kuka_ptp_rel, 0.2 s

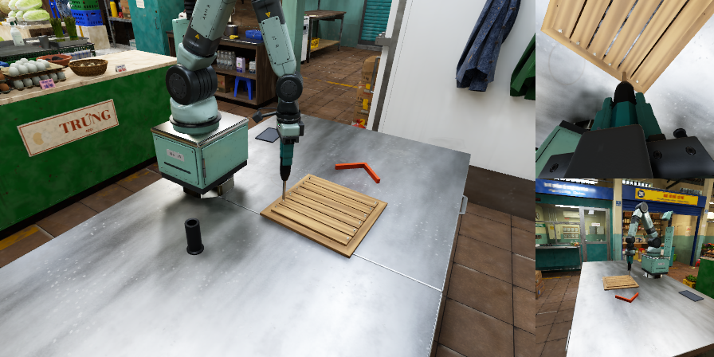R joints 1 22 13 140 -15 19 -15, 304 33 186, 0 1 -100, 66 -75 0, 32. Camera 711 -725 649, -45 72 -53, 84 54 2

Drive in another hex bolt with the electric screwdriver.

GRIP(22.0)
